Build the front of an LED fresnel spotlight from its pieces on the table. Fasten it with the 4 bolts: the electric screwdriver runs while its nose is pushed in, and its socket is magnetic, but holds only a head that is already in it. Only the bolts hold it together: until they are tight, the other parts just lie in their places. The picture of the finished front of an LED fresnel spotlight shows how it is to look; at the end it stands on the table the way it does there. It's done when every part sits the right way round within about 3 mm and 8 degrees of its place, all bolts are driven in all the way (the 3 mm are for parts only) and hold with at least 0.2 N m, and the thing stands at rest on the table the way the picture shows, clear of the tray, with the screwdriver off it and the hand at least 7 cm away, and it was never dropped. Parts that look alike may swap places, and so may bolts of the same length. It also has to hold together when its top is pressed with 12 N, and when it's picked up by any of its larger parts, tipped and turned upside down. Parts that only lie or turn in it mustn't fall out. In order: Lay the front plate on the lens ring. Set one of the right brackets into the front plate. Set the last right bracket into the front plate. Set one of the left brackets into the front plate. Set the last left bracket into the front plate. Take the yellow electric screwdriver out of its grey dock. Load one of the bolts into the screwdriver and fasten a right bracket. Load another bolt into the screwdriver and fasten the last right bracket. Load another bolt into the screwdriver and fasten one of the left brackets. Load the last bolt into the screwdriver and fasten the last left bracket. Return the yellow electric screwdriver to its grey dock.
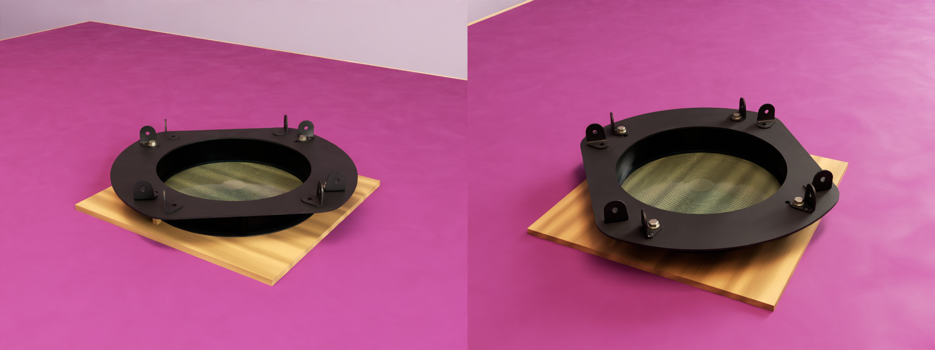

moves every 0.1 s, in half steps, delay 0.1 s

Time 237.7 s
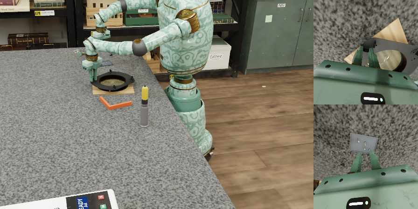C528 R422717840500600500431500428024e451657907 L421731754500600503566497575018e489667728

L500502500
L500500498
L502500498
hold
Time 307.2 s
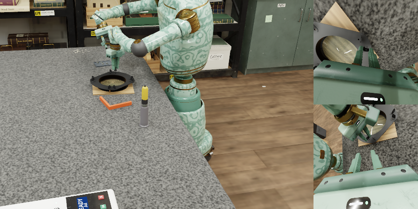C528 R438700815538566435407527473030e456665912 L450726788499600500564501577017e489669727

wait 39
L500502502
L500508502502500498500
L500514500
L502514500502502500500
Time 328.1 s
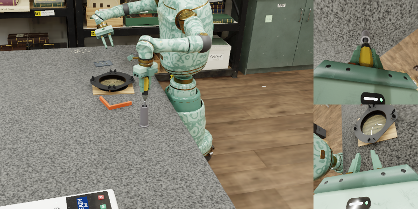C528 R438700815538566435407527473030e456665913 L499692652501600500571499570029e565642683

L500434500
L500432500
L500438500
L500452500
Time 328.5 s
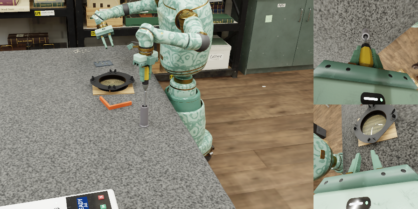C528 R438700815538566435407527473030e456665913 L499679651501600500571499570029e562641683

L500468500
L502482500
hold
hold
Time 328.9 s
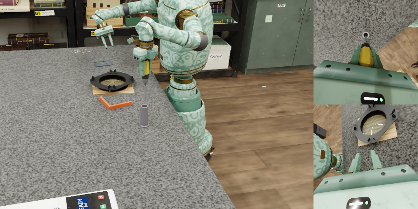C528 R438700815538566435407527473030e456665913 L499673651501600500571499570029e560640683

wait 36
R500500502502498502493
R497508510503490514500
R491518520503480526493
R486528533506468538500e500490504
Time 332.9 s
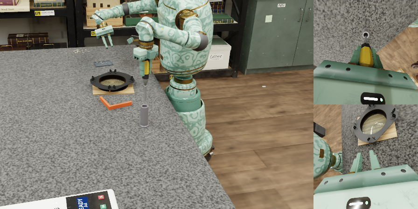C528 R438701815537568437407523471023e456665912 L499673651501600500571499570029e560640683

R482534541510460546494
R480536545512456545500
R480538545514452545500
R478536543514452541500
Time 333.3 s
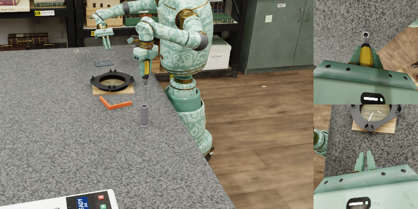C528 R435708823530582451415499447009e456664913 L499673651501600500571499570029e560640683

R478536543516450539500
R478534545518448537500
R478534545520446535500
R478534545522444531500
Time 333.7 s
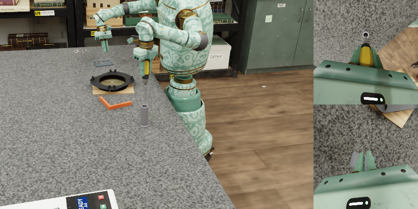C528 R430715832519593470443485419009e456664913 L499673651501600500571499570029e560640683

R478534545523444527500
R478536543523446525500
R480540541523450521500
R488546531517464515500
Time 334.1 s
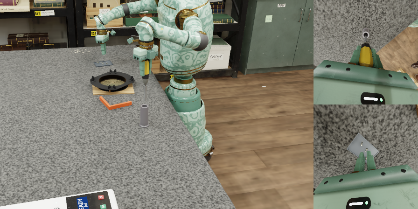C528 R426723841507599490483492402009e456666912 L499673651501600500571499570029e560640683

R493550518510478509500
R497548510506490504500
R498538504
R500524502
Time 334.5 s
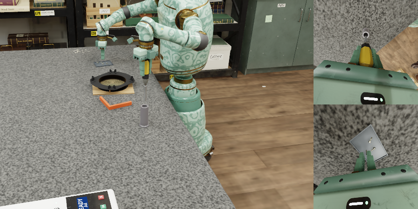C528 R424734846501600501503501400009e457670911 L499673651501600500571499570029e560640683

R502514502
hold
R502500500
hold
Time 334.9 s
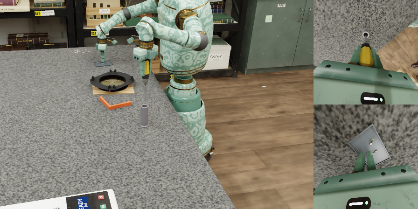C528 R424737846501600501503501400009e458672910 L499673651501600500571499570029e560640683

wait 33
R502500500
R504502498500502500500
R504502496
R504504498500502500500
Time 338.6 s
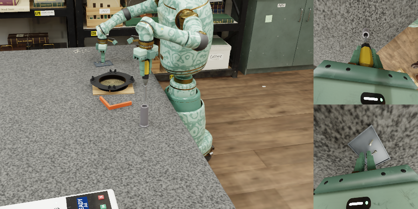C528 R424738846501600501502501400009e458672910 L499673651501600500571499570029e560640683

R502504500
R502506500
R500506500
R500506502
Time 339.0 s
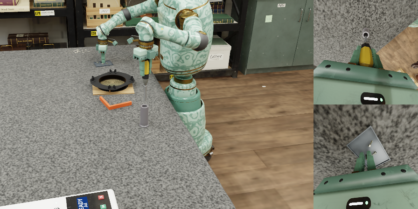C528 R425739845501600501501501400009e458672910 L499673651501600500571499570029e560640683

R500506502
hold
R500500500
hold
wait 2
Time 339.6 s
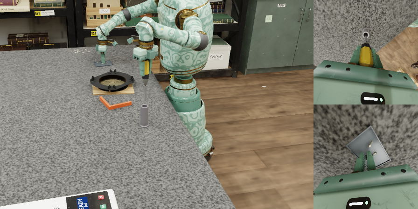C528 R424740846501600501501501400009e458673909 L499673651501600500571499570029e560640683

hold
hold
hold
hold
R502500502500500500491
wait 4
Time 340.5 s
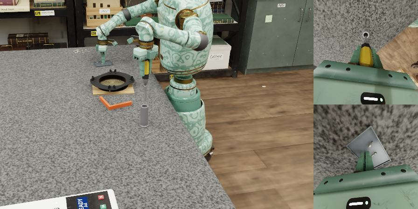C528 R425740846501600501501501400003e458673909 L499673651501600500571499570029e560640683

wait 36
R500496500 L500496502
R500484502 L498490508
R502466500500502500500 L495484520502500502500
R504450498498512498500 L486486549506500504500
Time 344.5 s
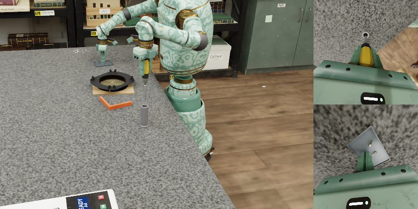C528 R425737846501600501501501400003e458672910 L498672652501600500571499570029e560640683

R504446496496524496500 L478494575508500508500
R504460492496540494500 L475498591510500507500
R505478490494556492500 L473498599512500507500
R507488488493562490500 L473500601512500509500
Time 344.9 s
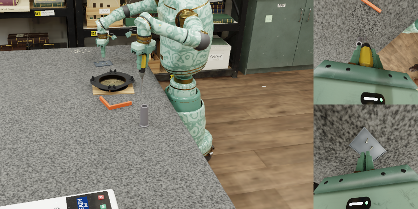C528 R425728844503600498479498402003e456667911 L494671668496600506571499570029e562640683

R507490488493564490500 L471500606512500509500
R505490488495564488500 L473500603512500509500
R505490486495564488500 L471500606512500509500
R505490486497564486500 L471498604512500509500
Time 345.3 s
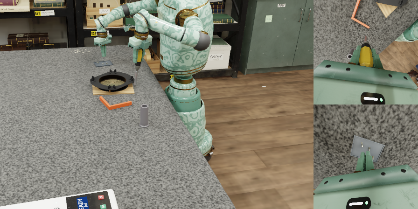C528 R426726841508599491436498423003e456666911 L487672690489598514571498570029e563640683

R505490486497564486500 L471496602512500509500
R505488488497562484500 L473496601512502507500
R505488488499562484500 L471496604514502509500
R507490488499564482500 L469496606512500509500
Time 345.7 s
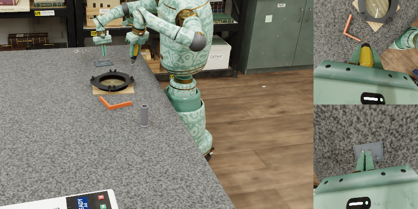C528 R427724838513598484409506460003e455664911 L481672711484596522572496569029e558641682

R507490488501562482500 L469496606512500509500
R505490488501562482500 L471496604512500509500e450506503
R505490488501562480500 L471496602512500509500
R505492488503562478500 L473496601512500509500
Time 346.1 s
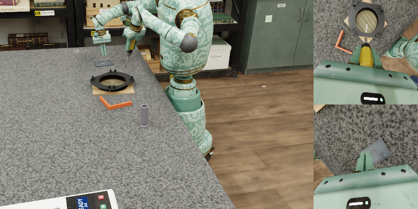C528 R427722836517596478402519505003e454662911 L475672733478593529572496569029e549643683

R505490488503560478500 L473494601512500509500
R505490486503560478500 L471496602512500509500
R505490488505560476500 L471496604512500509500
R505490488507560474500 L471498608514500509500
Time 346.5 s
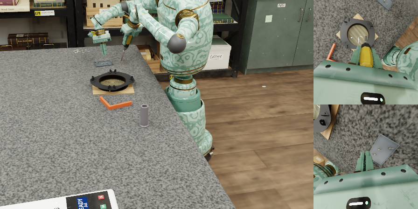C528 R428720833523593471422535551003e453661911 L468671757471588537572494569029e531646686

R505488488507558474500 L471498606512500509500
R505488488507560474500 L471498604512500509500
R505490490507558474500 L471498600512500509500
R505490488509558472500 L473496599512500509500
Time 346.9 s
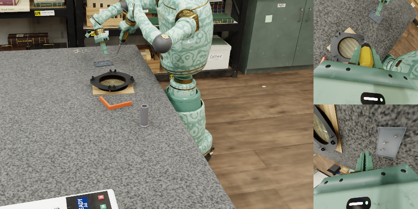C528 R429719831526590466454543578003e453659910 L462671776467584544572493569029e518648692

R505490488509556472500 L477498595512500509500
R507490488510556469500 L478508575
R507490490510556469500 L479522551506502504500
R507488490512556467500 L482528533
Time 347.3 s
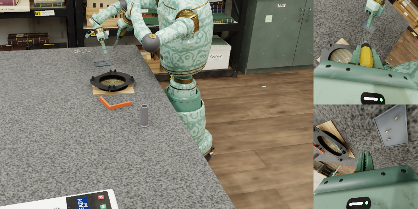C528 R430717829530587460499542591003e452658910 L457673793463579548573493568029e504652702

R507488488512554467500 L485526521502500502500
R507490488512554467500 L491518512
R507490490512554465500 L496510508
R505488490512552465500e498484498
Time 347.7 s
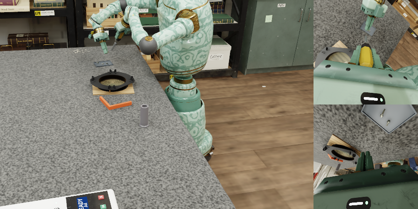C528 R432715826533583455544528585003e452656910 L454678797462578550573492568029e501657706

R507490490514550465500
R509498486514546467500
R513510481511538471500
R513518479507522484500
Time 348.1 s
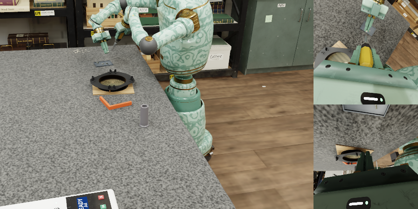C528 R434714824537579451575505566003e451653909 L454679797462578550573492568029e501657706

R515520483502510494500
R509512490
R504502498500500500500
hold
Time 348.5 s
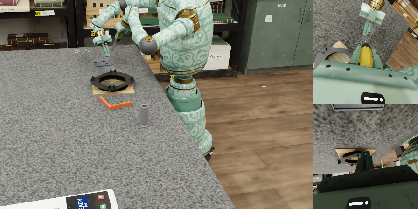C528 R436717821538578449580500560003e451655908 L454678797462578550573492568029e501657706

hold
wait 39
L500500500
L496508502
L490520507
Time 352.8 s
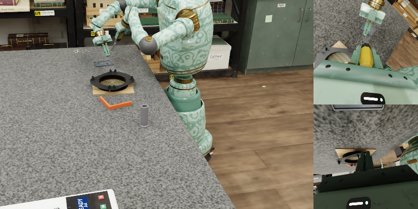C528 R436717821538578450580500560003e451655907 L454679797462578550573492568029e501657706

L489528511
L489528515
L491522514e493526516
L493516512
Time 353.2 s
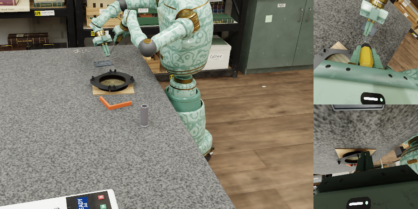C528 R436717821538578450580500560003e451655907 L451684799462578550573492568029e500661708

L494510508
L496508506
L500504502504494498500
L500500500506486494500
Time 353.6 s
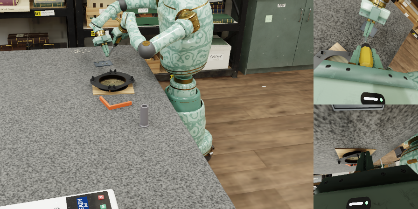C528 R436717821538578450580500560003e451655908 L450687801463578550573492568029e499664711

L500498500507484490500
L500498500509484490500
L500500500509484490500
L502500498507482490500
